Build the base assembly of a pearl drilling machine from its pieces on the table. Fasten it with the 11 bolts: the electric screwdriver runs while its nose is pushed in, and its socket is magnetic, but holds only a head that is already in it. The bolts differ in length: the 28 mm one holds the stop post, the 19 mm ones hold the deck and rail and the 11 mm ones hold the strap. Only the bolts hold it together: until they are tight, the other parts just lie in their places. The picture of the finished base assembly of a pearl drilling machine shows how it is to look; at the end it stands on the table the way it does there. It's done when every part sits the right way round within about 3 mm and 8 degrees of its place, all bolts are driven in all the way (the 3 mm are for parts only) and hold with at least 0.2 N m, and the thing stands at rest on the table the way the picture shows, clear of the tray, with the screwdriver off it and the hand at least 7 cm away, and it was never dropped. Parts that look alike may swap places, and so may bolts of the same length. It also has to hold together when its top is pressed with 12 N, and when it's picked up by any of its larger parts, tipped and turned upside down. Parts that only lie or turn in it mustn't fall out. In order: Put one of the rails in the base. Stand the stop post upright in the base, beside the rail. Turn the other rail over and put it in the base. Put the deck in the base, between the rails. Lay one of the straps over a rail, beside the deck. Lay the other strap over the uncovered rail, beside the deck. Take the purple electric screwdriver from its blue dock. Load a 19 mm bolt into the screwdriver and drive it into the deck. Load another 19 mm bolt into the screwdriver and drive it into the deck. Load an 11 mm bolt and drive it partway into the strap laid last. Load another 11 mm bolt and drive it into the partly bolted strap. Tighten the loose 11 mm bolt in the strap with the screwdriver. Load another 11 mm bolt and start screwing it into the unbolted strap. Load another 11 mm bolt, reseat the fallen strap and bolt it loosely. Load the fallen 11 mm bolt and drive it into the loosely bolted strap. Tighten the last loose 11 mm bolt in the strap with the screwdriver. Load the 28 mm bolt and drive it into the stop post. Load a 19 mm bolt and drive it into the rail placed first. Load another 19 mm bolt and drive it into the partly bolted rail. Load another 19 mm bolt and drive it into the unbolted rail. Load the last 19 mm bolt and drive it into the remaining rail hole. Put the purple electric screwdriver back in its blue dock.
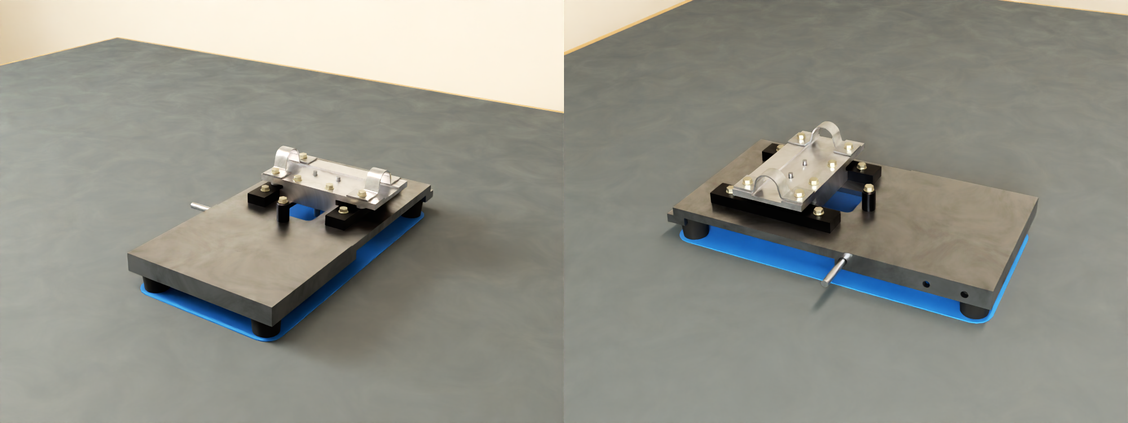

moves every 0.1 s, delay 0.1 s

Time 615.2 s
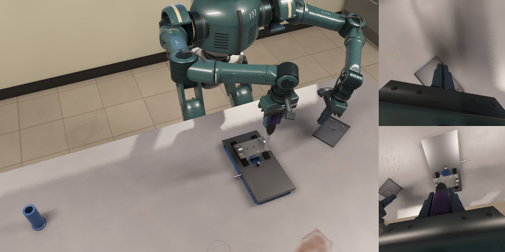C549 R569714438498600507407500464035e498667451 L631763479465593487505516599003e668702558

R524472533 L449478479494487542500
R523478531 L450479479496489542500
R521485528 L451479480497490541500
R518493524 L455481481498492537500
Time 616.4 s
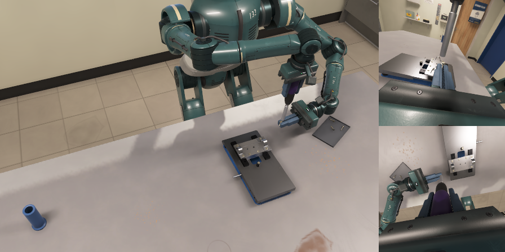C549 R586704460498600507407500464035e513661457 L584744460408509462462500592003e656727552

hold
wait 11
R499501501
R498504503
R497506504
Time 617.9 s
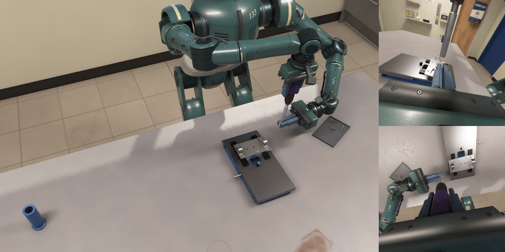C549 R586705460498600507407500464035e513661457 L584744460408509462462500592003e656727552

R498506502
R499504500
R500504501
R500504501
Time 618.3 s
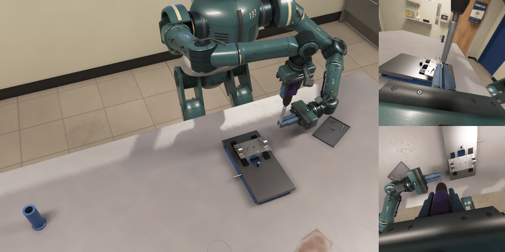C549 R585707461498600507407500464035e512662456 L584744460408509462462500592003e656727552

R500504500
R500504500
R500504500
R499504500
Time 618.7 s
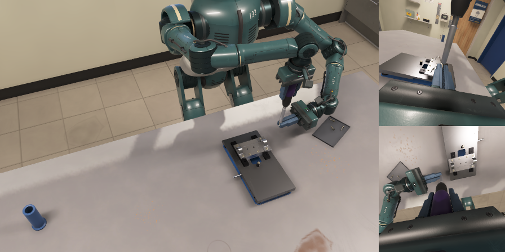C549 R585709461498600507407500464035e512663455 L584745460408510462462499592003e656727552

R499504500
R500504499
R500504500
R500505500
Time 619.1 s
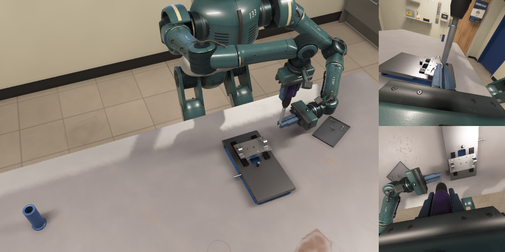C549 R585709461498600507407501464035e511663455 L584745460408510462462499592002e656727552

hold
R500504500e499499500
R500504500
R500502500
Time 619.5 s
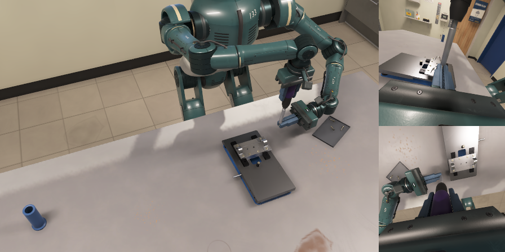C549 R585710461498600507407500464035e511663455 L584745460408510462462500592002e656726552

R500499500
R500498500
hold
hold
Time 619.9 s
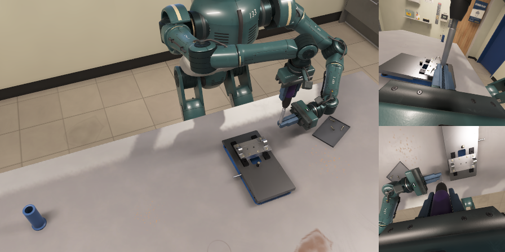C549 R585709461498600507407500464035e511663455 L584744460408510462462500592003e656726552

hold
hold
hold
hold
R500500500
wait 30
L500500500500500500514
L500500500500500500510
R500500501
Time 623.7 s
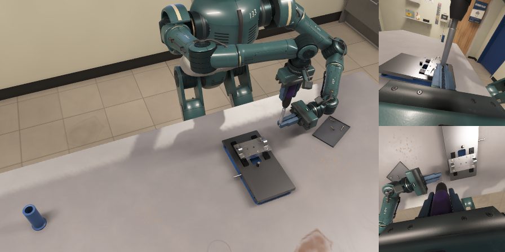C549 R585710461498600506407500464035e511663455 L584745460408510462462500592008e656727552

hold
R500499500 L501500501
R496497498 L507501504
R492496496 L515502507502499499500
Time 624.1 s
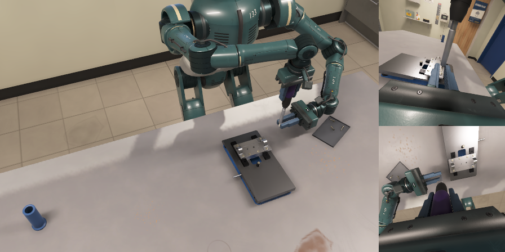C549 R585710461498600507407500464035e512663455 L584744460408510462462500592013e656726552

R486495492 L523504509509498496500
R480496488 L529506511518497492500
R472499479 L537510513528494487500
R466503471 L544512516535490484503
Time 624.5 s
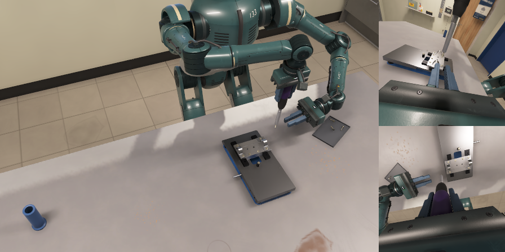C549 R579708457498600507407500464035e506663454 L594746464410521461459489590013e661720556

R464508467 L548514519538486482500
R465511467 L548515520538483481497
R467514469e471507496 L547516519536479479500
R470516472 L546516518533476478500
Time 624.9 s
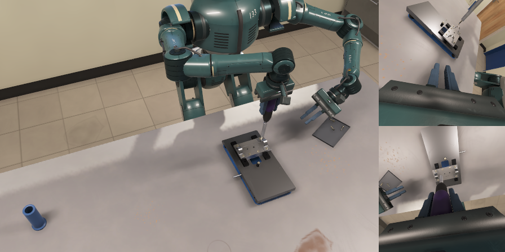C549 R564712444498600507407501464035e491666450 L613752471428562468437459566011e668702561

R476517476 L546516518530474477500
R483518481 L546516517528473476500
R490517488 L544518516524473476500
R494513494 L540520515519474478500
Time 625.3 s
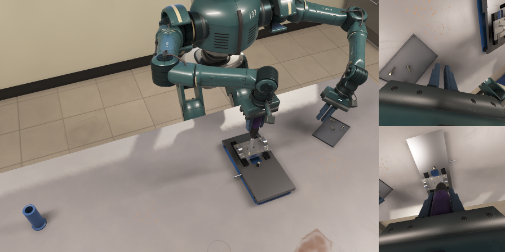C549 R553720433498600507407501464035e482670449 L634759479464592484407467517011e669696561

R497510498 L533521513513478481500
R500508500 L524519510509484485500e499500491
L512517506505491491500
L505513502502496495500
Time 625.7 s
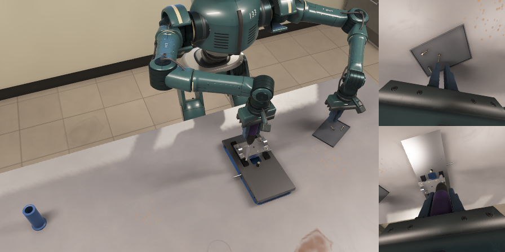C549 R552725432498600507407500464035e481673448 L648768485495600498402495481011e669696557

L501507501
hold
L500500500500500500500
hold
hold
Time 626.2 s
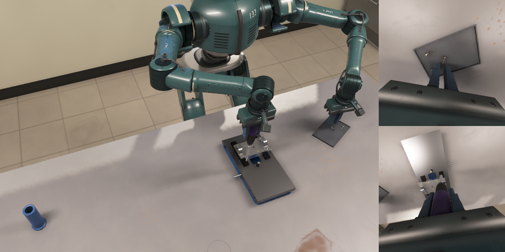C549 R552725432498600507407500464035e481673448 L650771485499600500403500477011e668696556

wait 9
R499501502
R498503504
R498504503
R500503501
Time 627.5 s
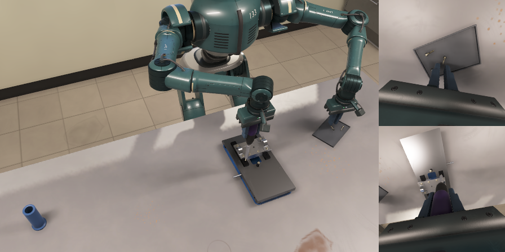C549 R552726433498600506407500464035e480673448 L650771485499600500403499477011e668696556

R500502500
R500502501
R500502501
R500502500
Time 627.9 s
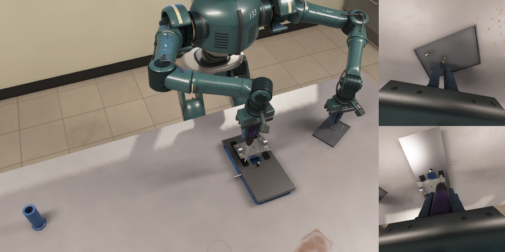C549 R552728433498600507407500464035e480674448 L650771485499600500403499477011e668696556

R500501500
R500502500
R500503500
R500504500
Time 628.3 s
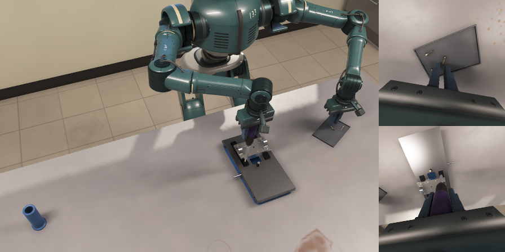C549 R552728433498600506407500464035e480674448 L650771485499600500403499477011e668696556

R500504500
hold
hold
R500503500
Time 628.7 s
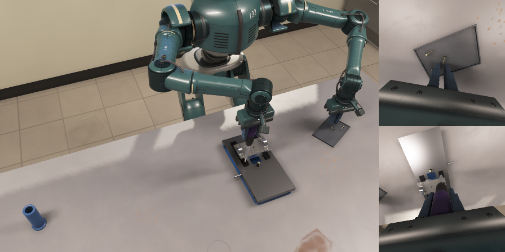C549 R552728433498600506407500464035e480674448 L650771485499600500403499477011e668696556

hold
L500500500
hold
R500503500
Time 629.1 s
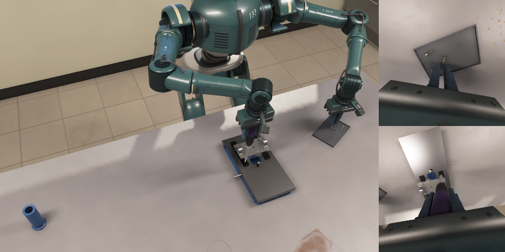C549 R552728433498600506407500464035e480674448 L650771485499600500403499477011e668696556

hold
R500504500
hold
hold
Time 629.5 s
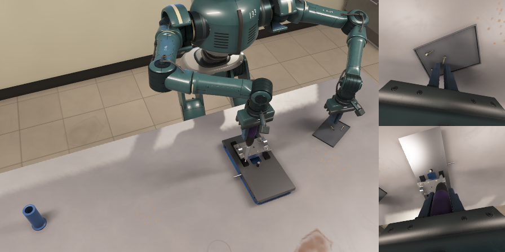C549 R552728433498600506407501464035e480674448 L650771485499600500403499477011e668696556

R500504500
R500504499
hold
R498503499
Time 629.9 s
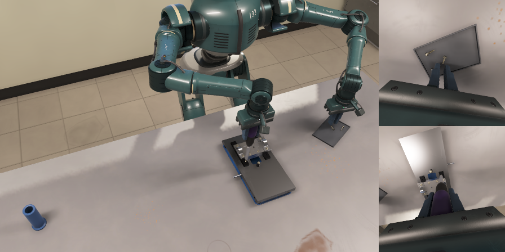C549 R552729433498600506407501464035e481674448 L650771485499600500403499477011e668696556

hold
R498504500
R498504501
R498503502
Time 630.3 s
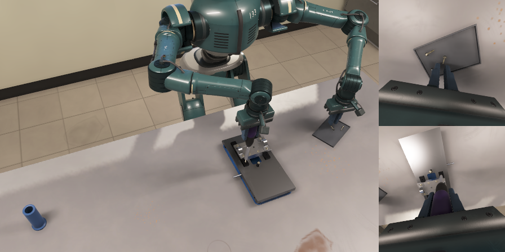C549 R552729433498600506407501464035e480674448 L650771485499600500403499477011e668696556

R499503502
R501503501
R501499500
R501498499
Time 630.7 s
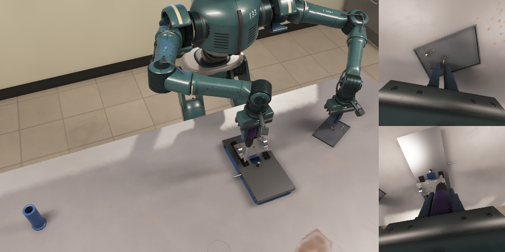C549 R551730433498600506407500464035e480675448 L650771485499600500403499477011e668696556

hold
hold
hold
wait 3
R500501500
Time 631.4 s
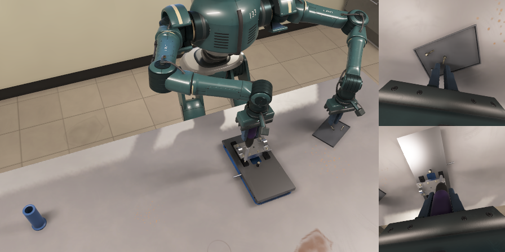C549 R552730433498600507407500464035e480675448 L650771485499600500403499477011e668696556

R500504500
R500507500
R499508501
R499509501
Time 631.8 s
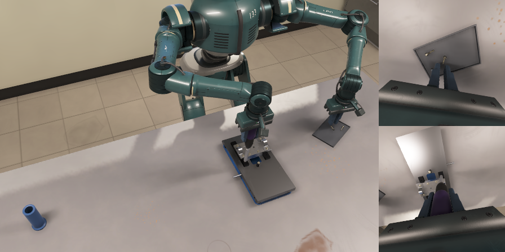C549 R551731433498600507407500464035e480676448 L650771485499600500403499477011e668696556

hold
hold
R499506500
hold
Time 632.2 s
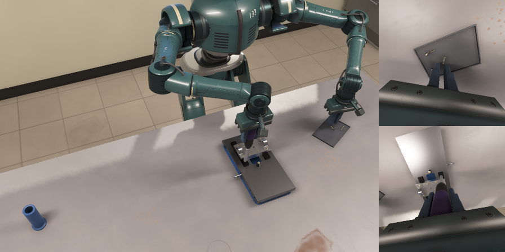C549 R551732433498600506407500464035e480676448 L650771485499600500403499477011e668696556

hold
R500506500
hold
hold
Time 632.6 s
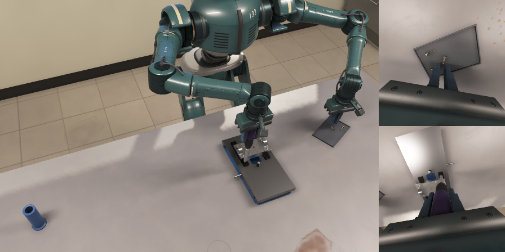C549 R551732433498600506407500464035e480676448 L650771485499600500403499477011e668696556

Re499513499
R499506500
hold
hold
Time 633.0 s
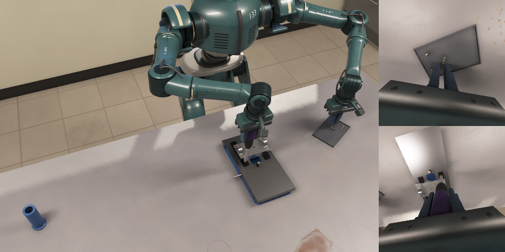C549 R551732433498600506407500464035e480679448 L650771485499600500403499477011e669697556

R500506500
hold
hold
R499506500
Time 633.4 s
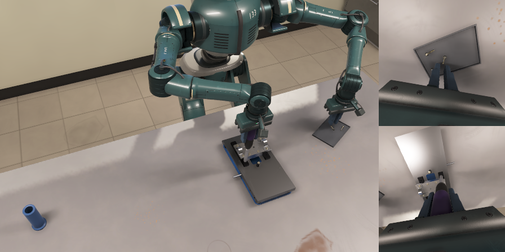C549 R551733433498600506407500464035e480679448 L650771485499600500403499477011e669697556

hold
hold
R500506500
hold
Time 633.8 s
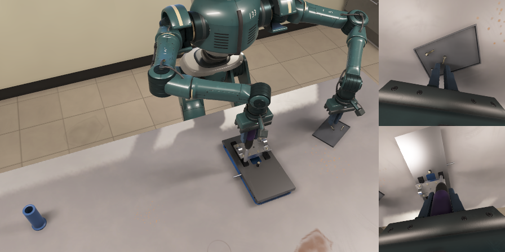C549 R551733433498600506407500464035e480679448 L650771485499600500403499477011e669697556

hold
R499506500
hold
hold
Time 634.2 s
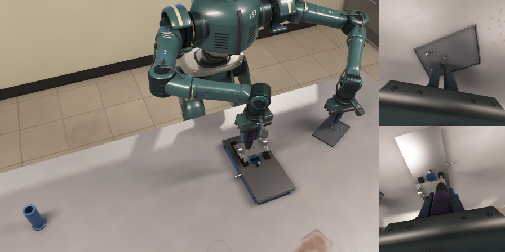C549 R551733433498600506407500464035e480679448 L650771485499600500403499477011e669697556

R500507500
hold
hold
R499506500
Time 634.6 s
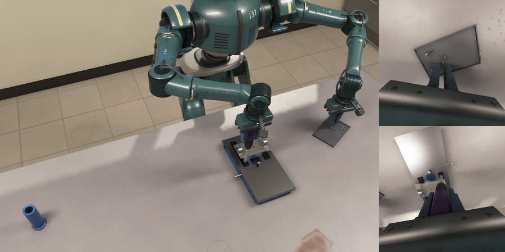C549 R551733433498600506407500464035e480679448 L650771485499600500403499477011e669697556

hold
hold
R500506500
hold
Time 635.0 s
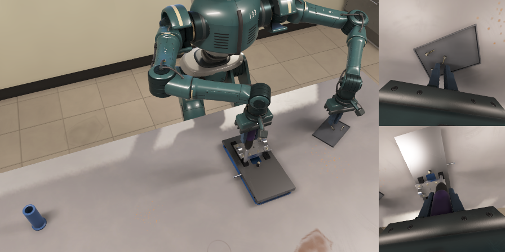C549 R551733433498600506407500464035e480679448 L650771485499600500403499477011e669697556

hold
R499507500
hold
hold
